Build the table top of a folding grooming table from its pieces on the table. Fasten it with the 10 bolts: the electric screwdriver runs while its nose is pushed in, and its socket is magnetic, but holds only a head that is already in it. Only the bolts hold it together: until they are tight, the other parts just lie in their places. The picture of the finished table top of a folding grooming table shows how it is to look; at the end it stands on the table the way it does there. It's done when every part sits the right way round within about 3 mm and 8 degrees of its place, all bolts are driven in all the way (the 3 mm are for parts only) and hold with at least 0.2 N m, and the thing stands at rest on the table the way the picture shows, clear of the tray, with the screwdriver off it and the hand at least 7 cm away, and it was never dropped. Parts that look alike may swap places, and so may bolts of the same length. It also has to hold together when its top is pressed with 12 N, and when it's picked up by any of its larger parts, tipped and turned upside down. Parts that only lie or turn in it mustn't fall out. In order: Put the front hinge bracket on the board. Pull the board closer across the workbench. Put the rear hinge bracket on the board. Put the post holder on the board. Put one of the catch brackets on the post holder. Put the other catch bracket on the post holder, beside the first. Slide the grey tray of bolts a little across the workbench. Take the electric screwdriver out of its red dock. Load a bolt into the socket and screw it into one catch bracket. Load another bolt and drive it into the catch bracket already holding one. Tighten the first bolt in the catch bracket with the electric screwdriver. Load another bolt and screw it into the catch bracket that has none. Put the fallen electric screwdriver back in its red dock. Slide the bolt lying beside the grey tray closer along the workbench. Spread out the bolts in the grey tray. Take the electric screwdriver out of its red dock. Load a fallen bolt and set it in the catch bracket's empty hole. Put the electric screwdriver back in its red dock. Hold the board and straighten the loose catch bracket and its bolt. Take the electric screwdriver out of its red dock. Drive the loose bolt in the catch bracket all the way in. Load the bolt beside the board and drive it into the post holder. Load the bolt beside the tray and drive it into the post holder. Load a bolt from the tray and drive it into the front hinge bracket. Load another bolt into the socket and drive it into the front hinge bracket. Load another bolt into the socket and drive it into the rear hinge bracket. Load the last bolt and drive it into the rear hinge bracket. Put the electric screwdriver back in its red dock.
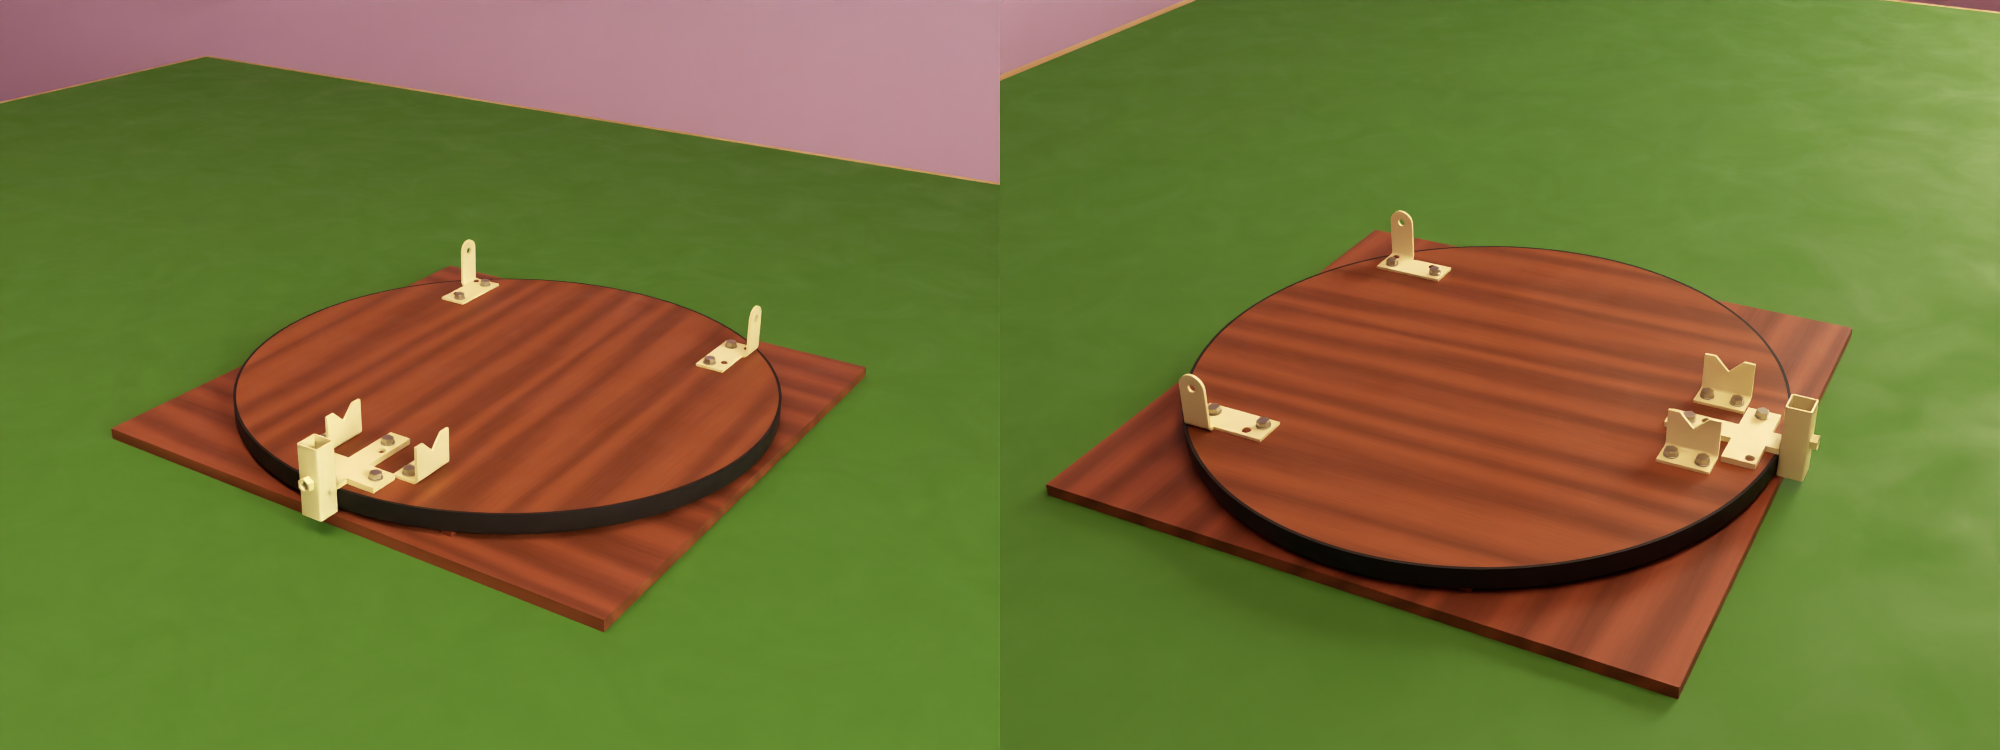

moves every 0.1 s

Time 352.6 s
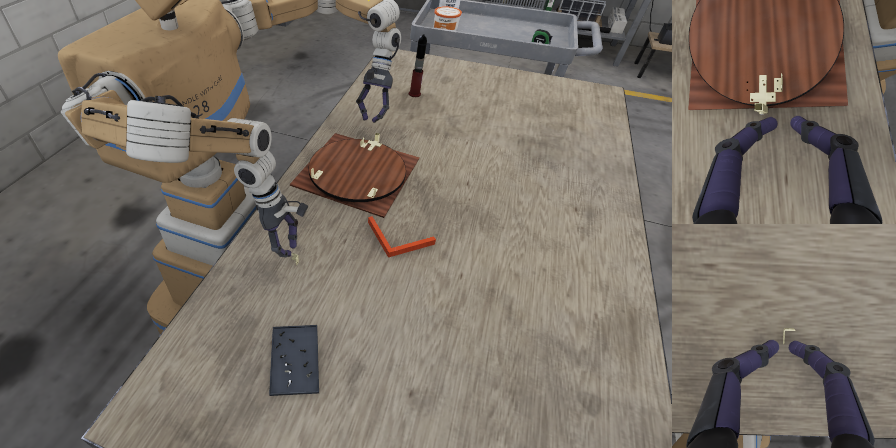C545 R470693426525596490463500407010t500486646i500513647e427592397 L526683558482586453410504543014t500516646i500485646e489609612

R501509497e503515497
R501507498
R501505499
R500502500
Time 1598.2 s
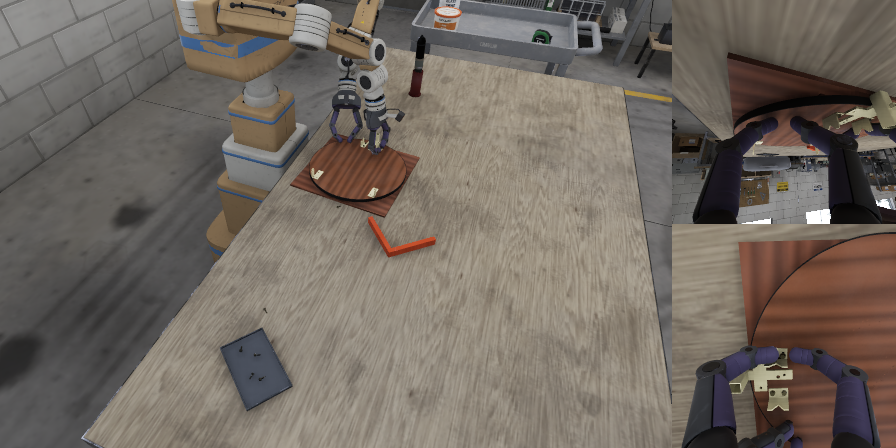C545 R533698532518598490450500413010t500486630i500513630e481598517 L505695545497575434600499494013t500515645i500485646e525616637

R499499500
L499507501
hold
L499505502t500501501
hold
L499507501
Li500498502
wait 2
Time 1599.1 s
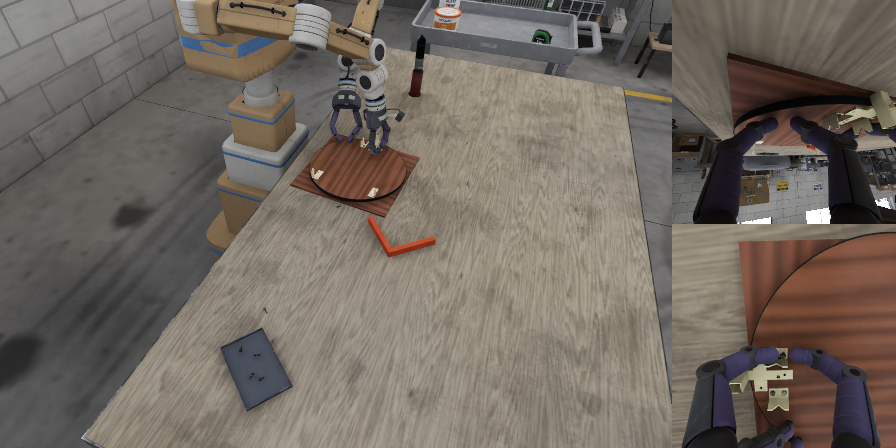C545 R533698532518598490450500413010t500486630i500513630e481599517 L505695545496575434600499494013t500515646i500485646e525616637

Lt500501502
hold
hold
hold
Lt500502501
hold
Lt500503501
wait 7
Lt500503500
Li500497501
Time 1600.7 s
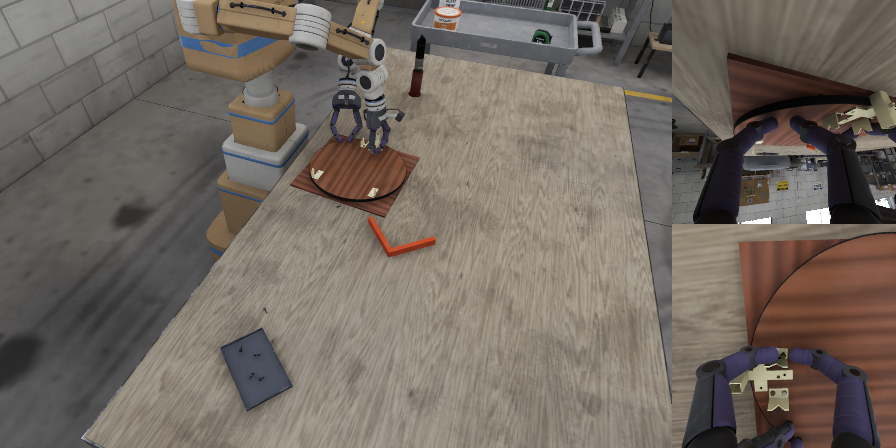C545 R533698532518598490450500413010t500486630i500513630e481599517 L505695545496575434600499494013t500515646i500485647e526616637

hold
Lt500503501
L499505502
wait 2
Lt500502502
Li500496503
hold
L499507501
hold
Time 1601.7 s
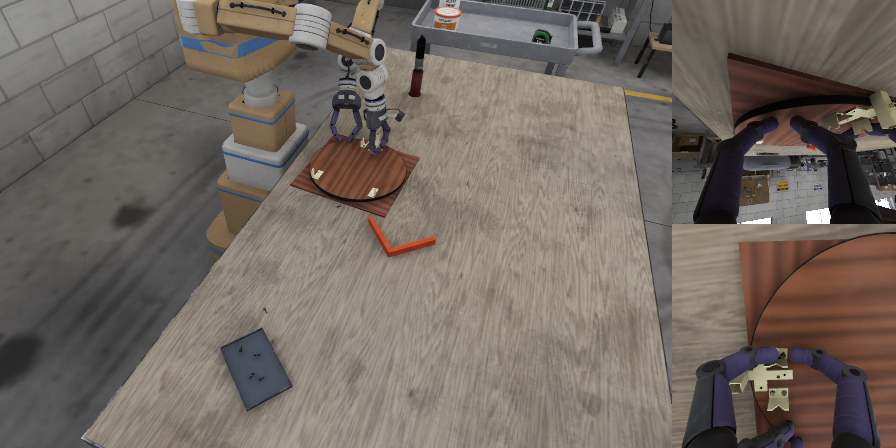C545 R533698532518598490450500413010t500486630i500513630e481598517 L505695545496575434600499494013t500515646i500486647e526616638

hold
Li500495502
hold
hold
hold
Lt500503501
hold
hold
Li500495502
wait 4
Lt500504501
hold
Li500494502
Li500494502
Lt500503502
hold
hold
Lt500504502
hold
Li500495503
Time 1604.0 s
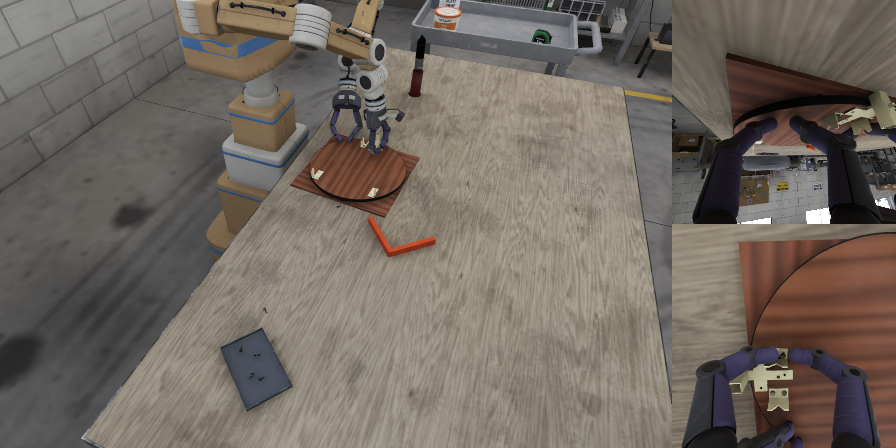C545 R533698532518598490450500413010t500486630i500513630e481599517 L505695545496575434600499494013t500515646i500485646e526616637

hold
Lt500505502
hold
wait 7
Li500494502
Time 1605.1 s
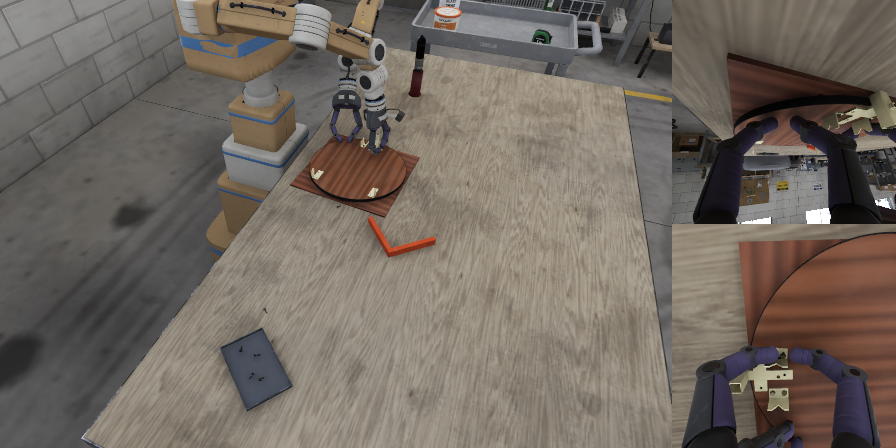C545 R533698532518598490450500413010t500486630i500513630e481599517 L505695545496575434600499494013t500515646i500485647e526616638

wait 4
L498508501i500494503
L498509500
L499510500t500505502
L499511501
Li500493503
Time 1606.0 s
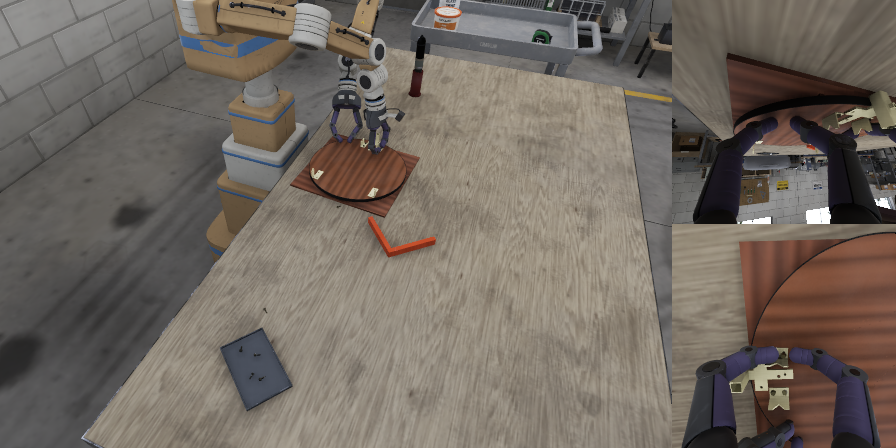C545 R533698533518598490450500413010t500486630i500513630e481599517 L505695545496575434600499494013t500515646i500485646e525616638

hold
hold
hold
hold
Lt500506502
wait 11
Li500492503
hold
hold
Lt500506502
hold
hold
hold
hold
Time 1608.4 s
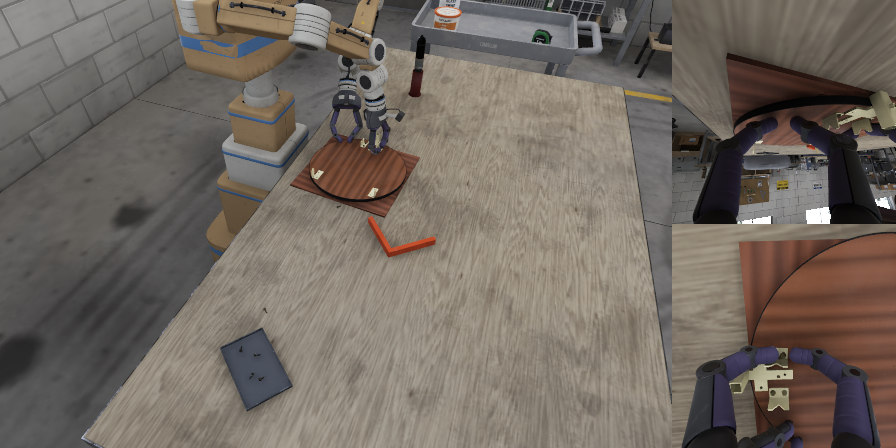C545 R533698533518598490450500413010t500486630i500513630e481599517 L505695545496575434600499494013t500515646i500485646e526616638

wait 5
Li500492504
hold
hold
hold
Li500491504
hold
R499499500501500501500
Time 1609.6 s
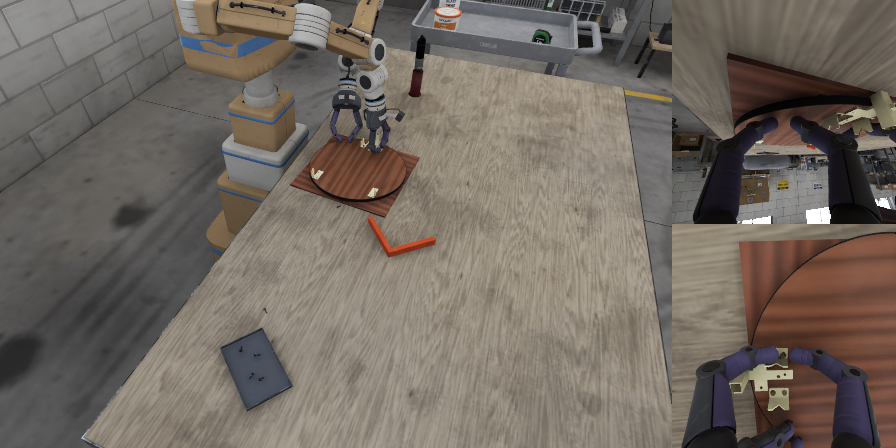C545 R533698533518598490450500413010t500486630i500513630e481599517 L505695545496575434600500494013t500515646i500486646e526616638

R499500500502500503500
R498500500502500505500
R498499500503499505500
R498498500503499505500 Lt500505503i500490504
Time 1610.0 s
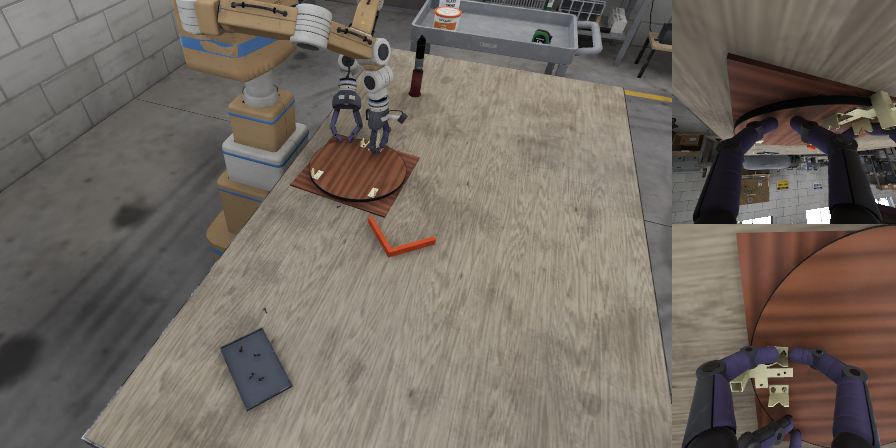C545 R532698533511599494451500413010t500486630i500513630e481600519 L505695545496575434600500493013t500515646i500485646e526616638

R498499500503500505500
R498499501503500505500
R498500501
Lt500506502
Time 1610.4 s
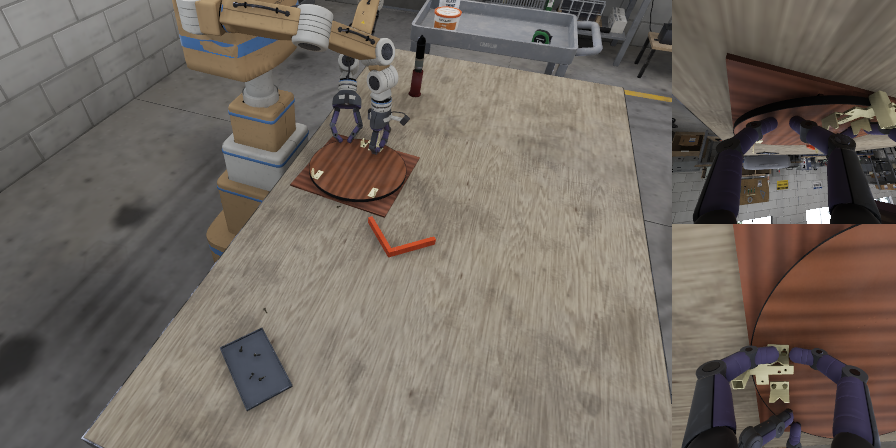C545 R532698533505600497451500413010t500486630i500513630e482601522 L505695545496575434600499494013t500514646i500485647e526616638

hold
hold
Rt500499501
hold
Lt500507502
hold
hold
hold
hold
Li500490503
Lt500506502
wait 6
Li500491504
hold
hold
Lt500507502
Rt500500499
hold
Li500490504
L499511501t500506503
hold
Rt500500501
hold
Li500490504
hold
R498499499
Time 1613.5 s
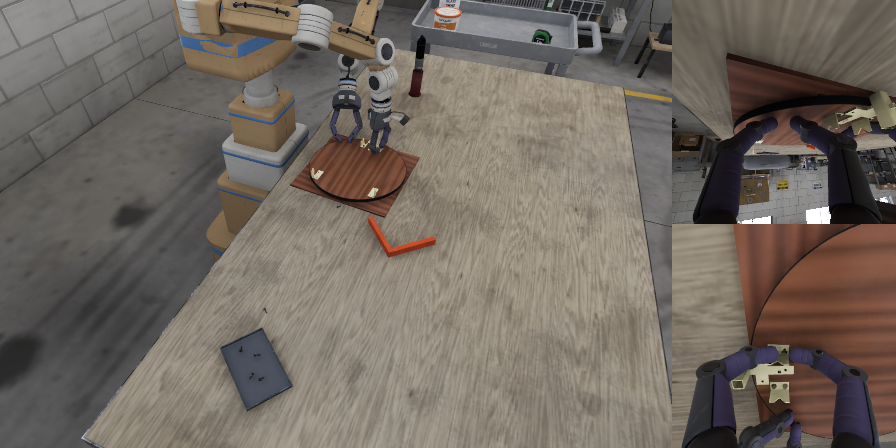C545 R532698533505600497451500413010t500486630i500513630e482601522 L505695545496575434600499494013t500515646i500485646e526616638

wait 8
Rt500500499
hold
hold
hold
Rt500501500
hold
Li500489504
hold
hold
hold
Lt500507502
hold
hold
hold
hold
hold
R498500500
Rt500505500i500495500
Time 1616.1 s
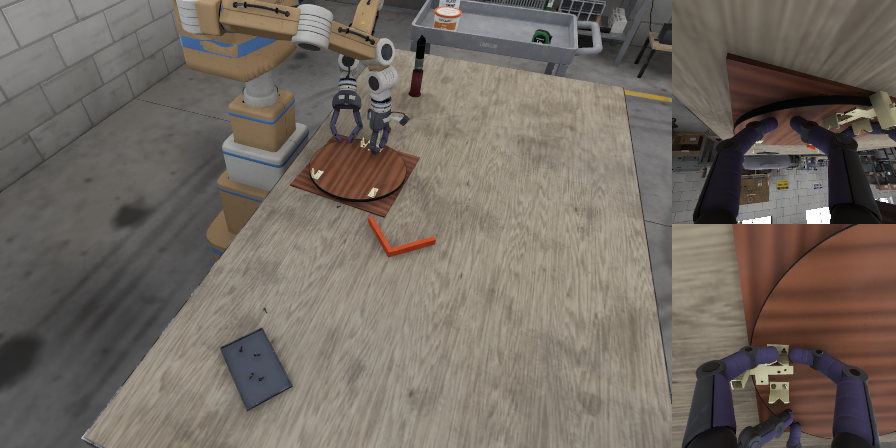C545 R532698533505600497451500413010t500486630i500513630e482601522 L505695545496575434600500494013t500515646i500485646e526616638

hold
Ri500495500
Rt500504500i500495500
Rt500504500i500500499
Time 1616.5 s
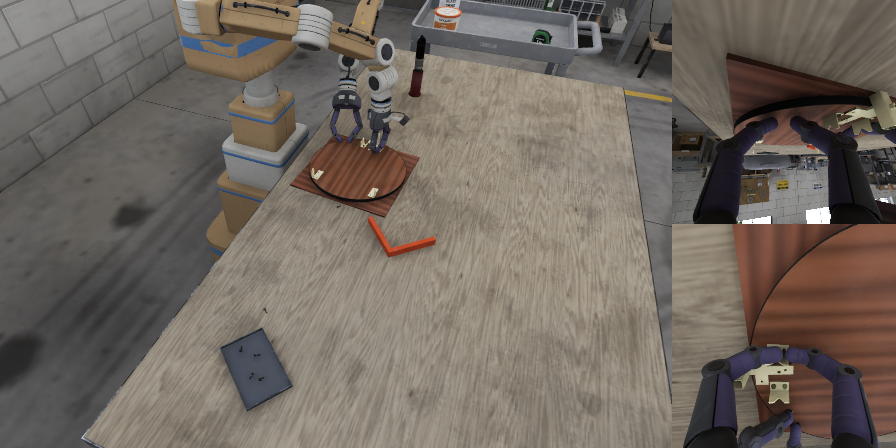C545 R532698533505600497451500413001t500491630i500509631e482601522 L505695545496575434600500494013t500515646i500485646e526616638

Rt500504500i500501500
Rt500501498i500495497
R498500499t500501498i500493497
Lt500506503
Rt500503498i500493497
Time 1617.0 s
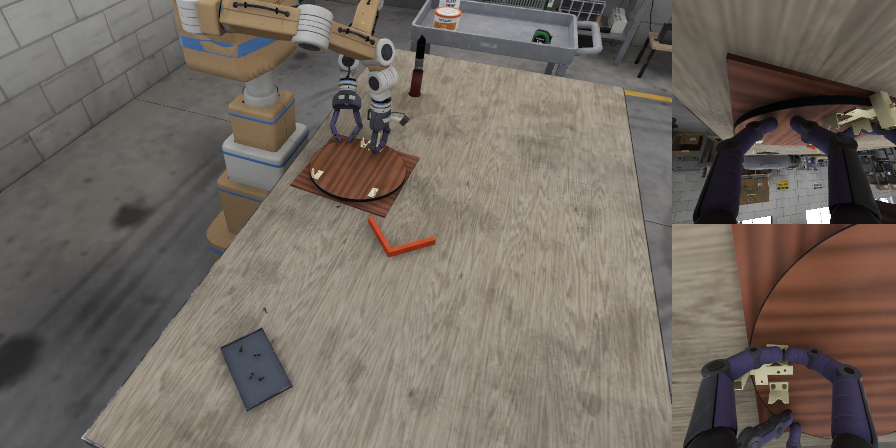C545 R532698533505600497451500413001t500491630i500508630e482601522 L505695545496575434600500494013t500515646i500485646e526616638

Li500488505
Rt500505497i500492496
hold
Rt500506496i500491495
Ri500491495 Lt500507502i500488504
Rt500503498i500495498
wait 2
R498498500
hold
R498497500
hold
R499496500i500494497
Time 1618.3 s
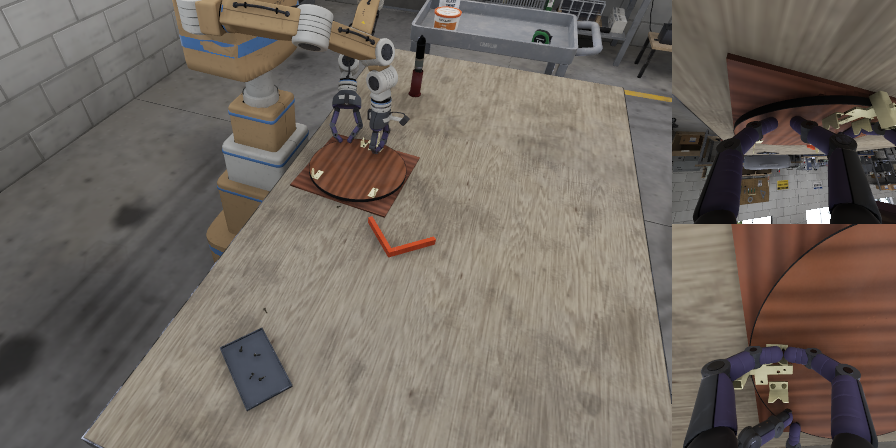C545 R532698533505600497451500413001t500490631i500508631e482601522 L505695545496575434600500493013t500515646i500485647e526616638

Rt500504497
R498496500
R498497500t500505497i500492495
Lt500506502i500487504
Rt500506497i500491495
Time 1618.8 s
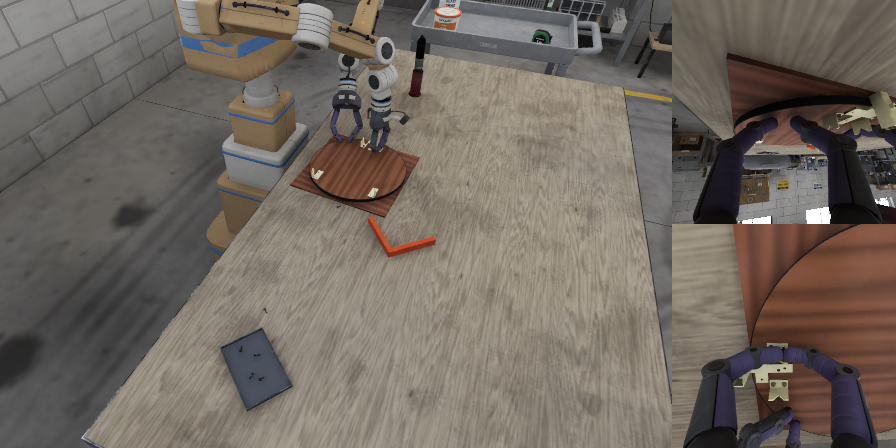C545 R532697533505600497451500413000t500491630i500508631e482600522 L505695545496575434600500494013t500515646i500485647e526616638

Rt500506496i500490494
Rt500507496
Rt500508495i500489493
Ri500488492
Rt500509494i500487491
Ri500486491
hold
Rt500510493i500485490
Ri500484489
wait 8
Li500487503
hold
hold
Li500488504
L498509502
Lt500508503
hold
hold
hold
L498511501i500489505
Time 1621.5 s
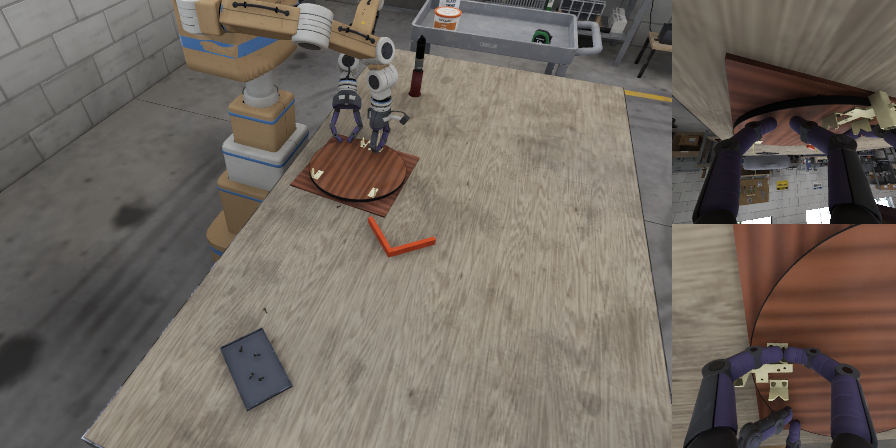C545 R532697533505600497451500413000t500491631i500508631e482600522 L505695545496575434600499494013t500514645i500484646e526616638

hold
Lt500508503
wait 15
Lt500507502
hold
hold
Rt500505497i500492495 Li500487504
Rt500501500i500499500
Rt500498500i500502500
Rt500495500i500505500
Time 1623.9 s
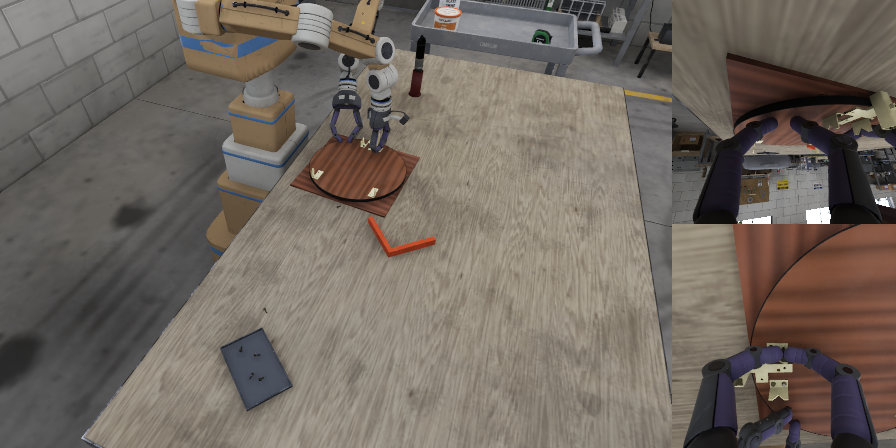C545 R532697533505600497451500413001t500490631i500508631e482600522 L505695545496575434600500494013t500515646i500485646e526616638

Rt500494500i500507500
Rt500494500i500505500 Lt500506503
Rt500495499
hold
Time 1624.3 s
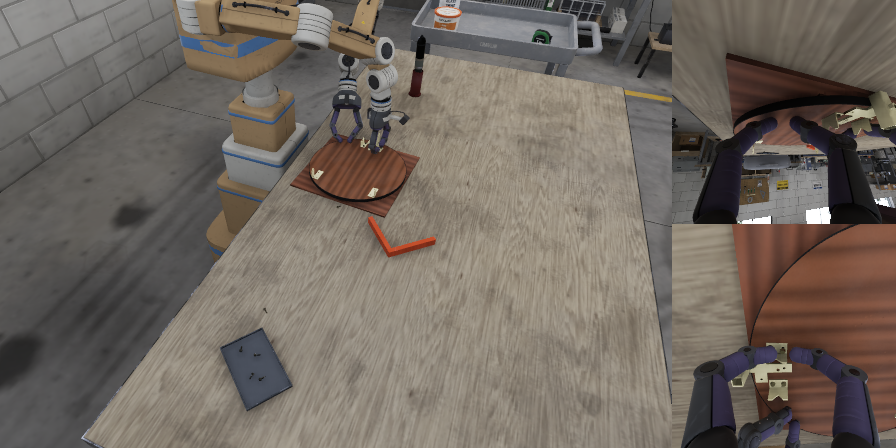C545 R531697533505600497451500413012t500485630i500514631e482600522 L505695545496575434600500494013t500515646i500485646e526616638

Ri500500499
Rt500499500
R499497500
R500495499t500500501
R500489499t500501500
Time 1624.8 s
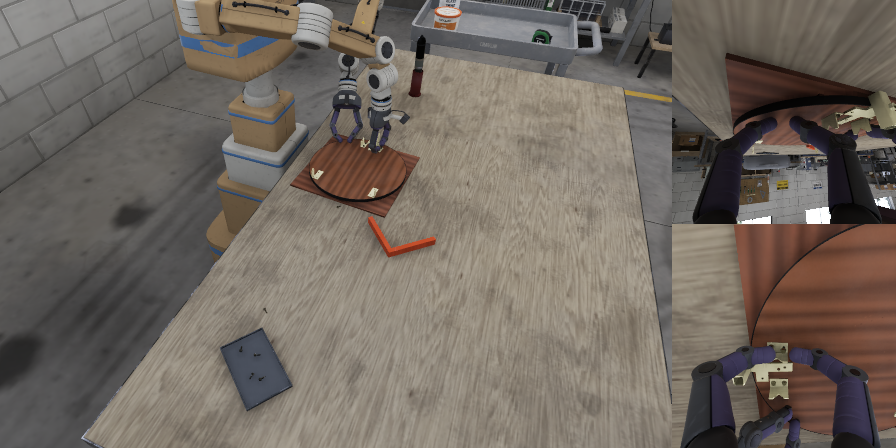C545 R532696533505600497451500413014t500483630i500513630e482600522 L505695545496575434600499494013t500515646i500484647e526616638

R499480500t500502500
R498476500t500503500 Lt500507502
R498477499
R498483500
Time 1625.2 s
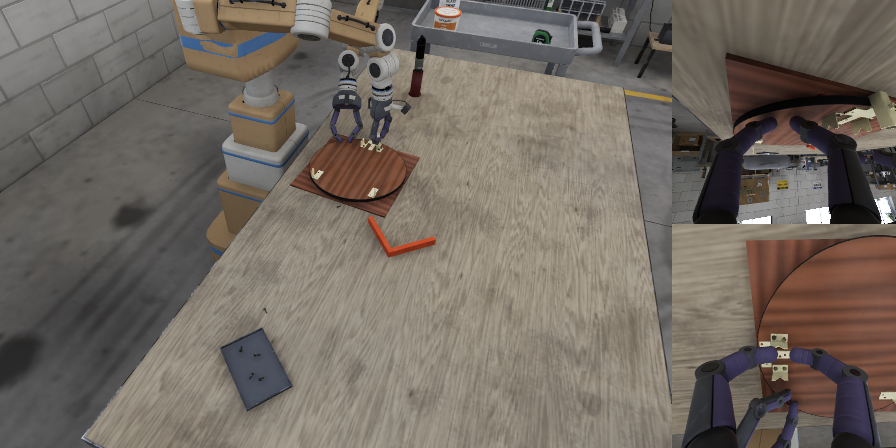C545 R532687533506600497451500413011t500486630i500513630e482593519 L505695545496575434600499494013t500515646i500485646e526616638

R498491500
Li500488505
Lt500507503
hold
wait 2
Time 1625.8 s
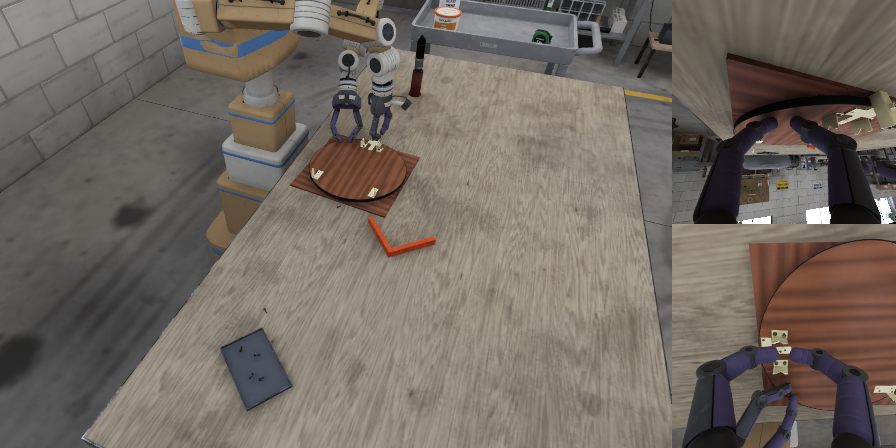C545 R532685533505600497451500413011t500486630i500513630e481592519 L505695545496575434600500494013t500515646i500485647e526616638

Ri500500501 Lt500507502i500488504
Rt500493507i500507507
Rt500477515i500525516
Rt500456517i500541517
Rt500450509i500548509
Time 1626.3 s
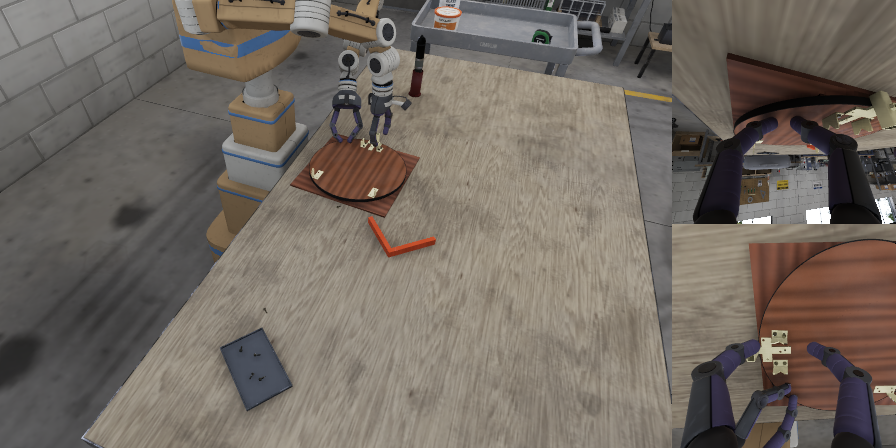C545 R532685533505600497451500413072t500454648i500543648e481592519 L505695545496575434600500494013t500515646i500485647e526616638

Rt500466502
Rt500481498i500523498 Li500487504
Rt500492498i500511498 Lt500506502
hold
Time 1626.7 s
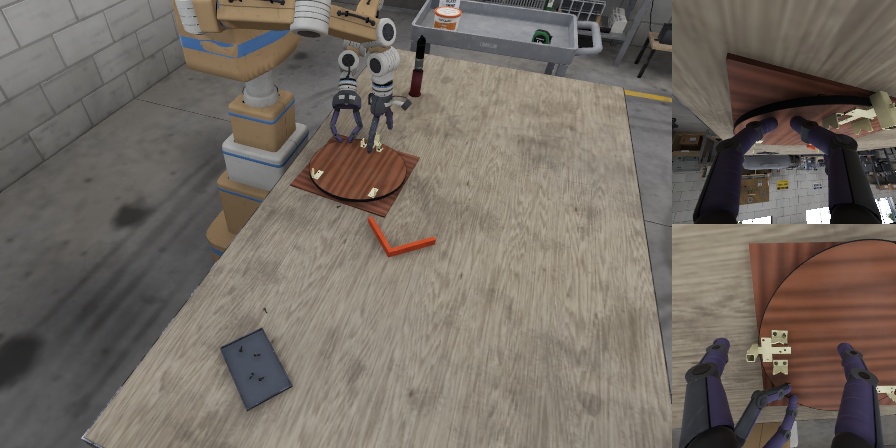C545 R532685533505600497451500413126t500426646i500573647e481592519 L505695545496575434600500494013t500515646i500485647e526616638

Rt500498499
Rt500505501i500495500
R497499499499499499500t500515500i500488500
R496500498499499498500t500513500
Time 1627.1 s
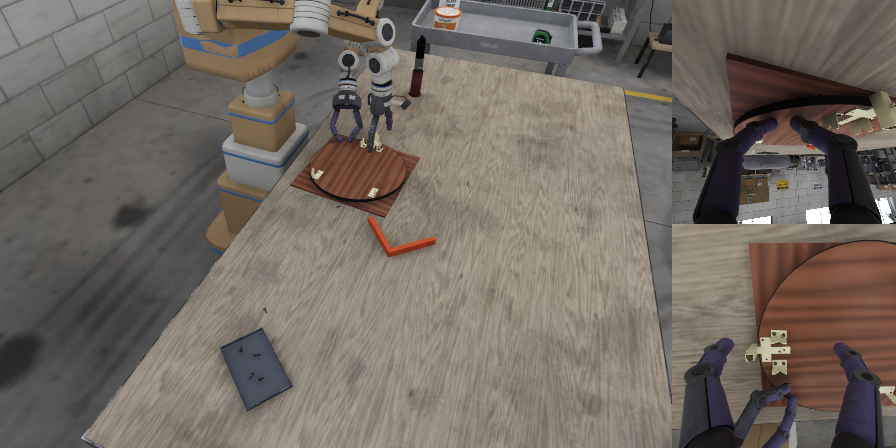C545 R531686533506600496452500412120t500432647i500568647e481591519 L505695545496575434600500494013t500515646i500485646e526616638

R494500498499499497500t500509499i500490499
R493500499499499496500t500505500i500489500
R492500499498499496500t500505500i500489500
R492500498498499497500t500505500i500488500
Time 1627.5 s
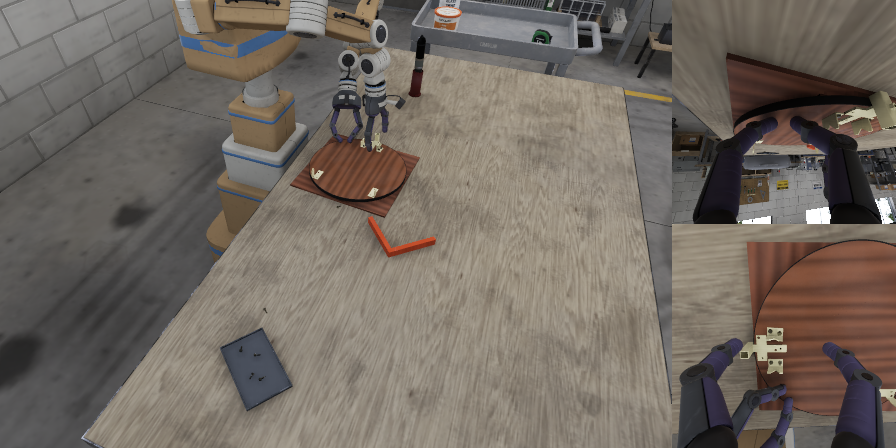C545 R529686533511599494453500412095t500443646i500554647e480590514 L505695545496575434600500494013t500515646i500485646e526616638

R492500499498499497500t500506500i500489500
R492500499498498497500t500507500i500488500
R493500499498498496500t500508500i500488500
R493500499499499496500t500508500i500488500
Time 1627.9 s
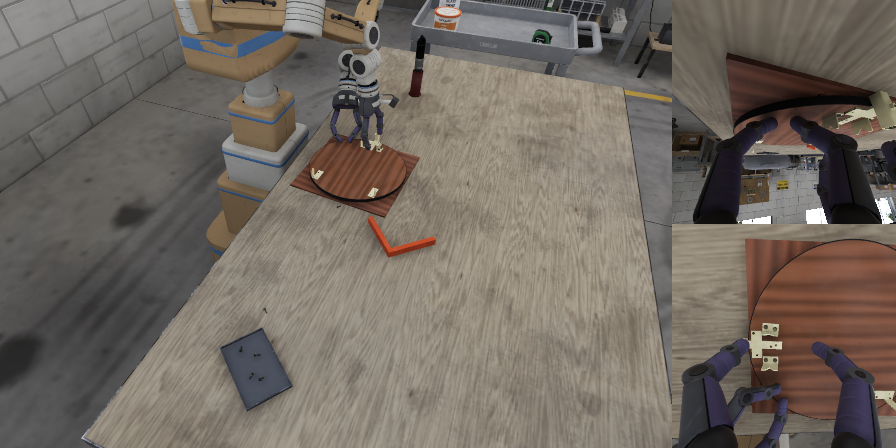C545 R526686532518598491455500410070t500452646i500539647e478589510 L505695545496575434600500494013t500515646i500485646e526616638

R494499499499499498500t500508500i500488500
R495499499499499498500t500508500i500488500
Rt500507500i500488500
Rt500511500i500487500 Lt500506503
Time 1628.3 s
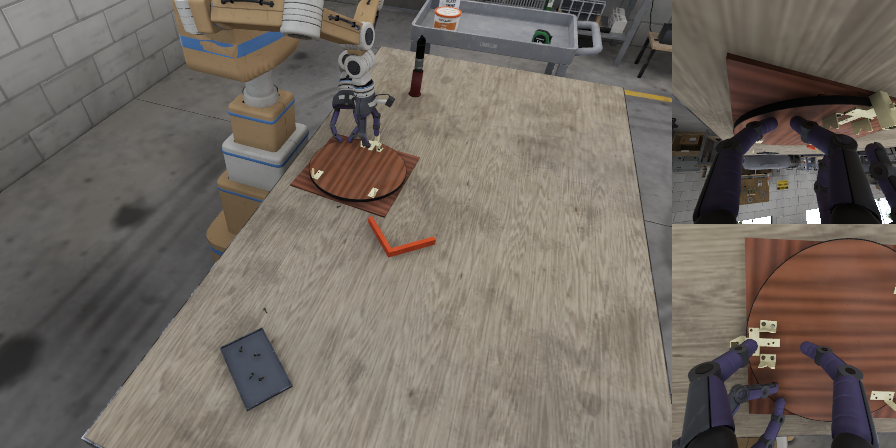C545 R525686532520597491456500410047t500462646i500525647e477589508 L505695545496575434600500494013t500515646i500485646e526616638

R499499500t500512500i500488500
Rt500512500i500494500
Rt500513500i500495500
Rt500513500
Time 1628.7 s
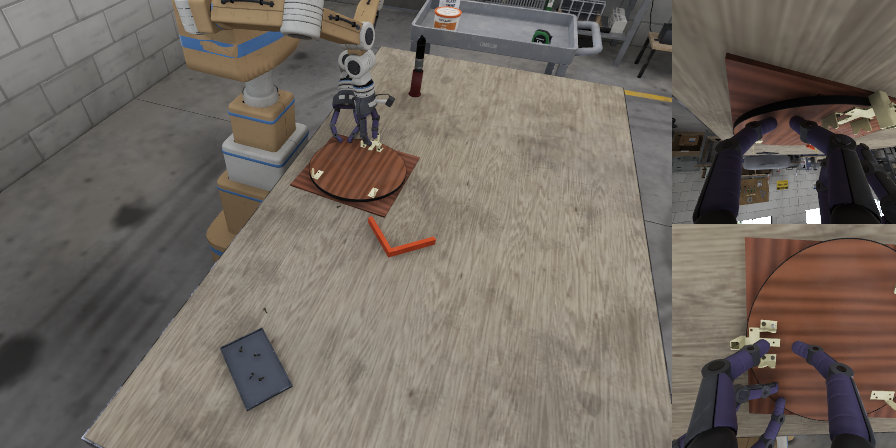C545 R524686532520598490456500410022t500477646i500516647e477589508 L505695545496575434600499494013t500515646i500484647e526616638

Rt500506498i500489496
Rt500513494i500478490
Rt500502500i500501500
Lt500507502
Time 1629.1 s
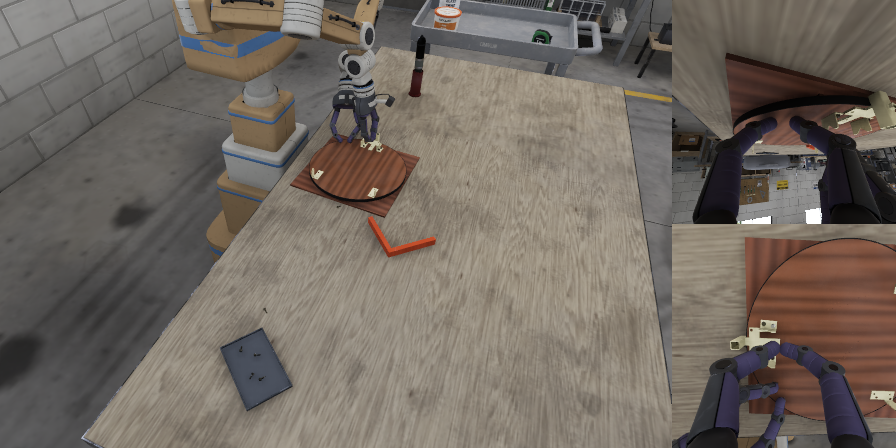C545 R525686532520598490456500410002t500487644i500506643e477589508 L505695545496575434600499494013t500515646i500484647e526616638

hold
hold
hold
hold
hold
Li500488504
hold
hold
hold
hold
hold
Li500489505
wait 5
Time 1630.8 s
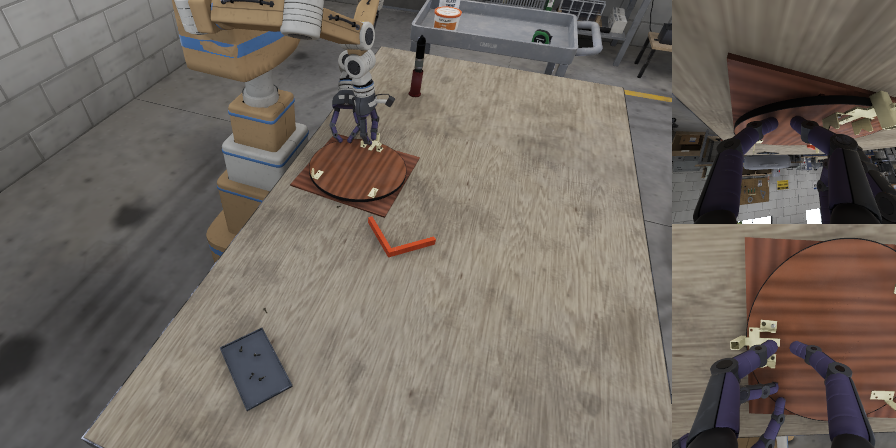C545 R524686532520598490456500410013t500484646i500514646e477589508 L505695545496575434600500494013t500515646i500485647e526616638

Li500487504
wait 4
Lt500505502
hold
hold
hold
R499502500
R499508499 Li500487504
R500513498
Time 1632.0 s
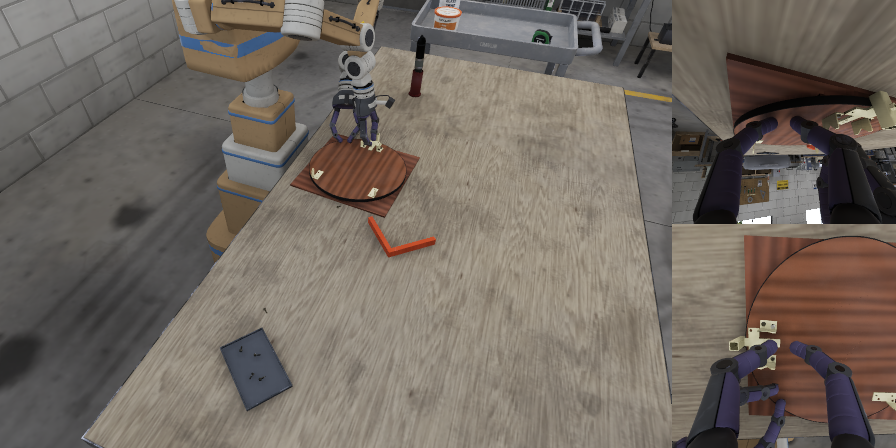C545 R525688532520598490456500410013t500484646i500514646e477590508 L505695545496575434600500494013t500515646i500485647e526616638

R500514499
R499511499
R499507499
R499504499
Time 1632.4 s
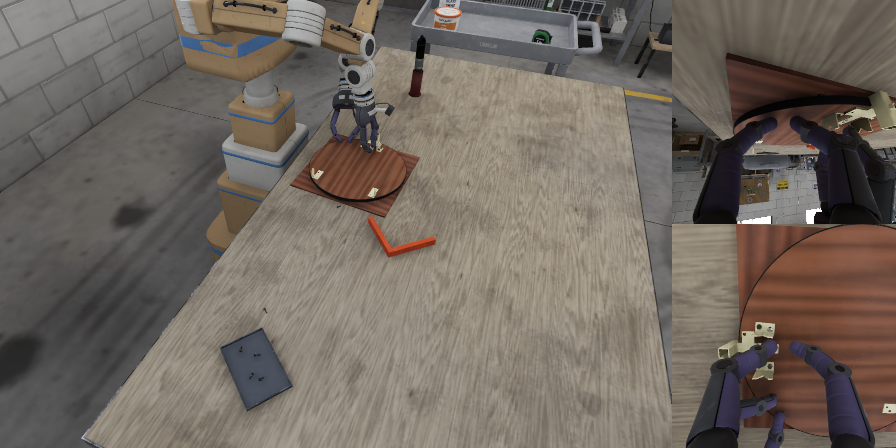C545 R525693532520598491456500410013t500484646i500514646e478594509 L505695545496575434600500494013t500515646i500485646e526616638

R500502499
R501501499
R501500499
R501500499
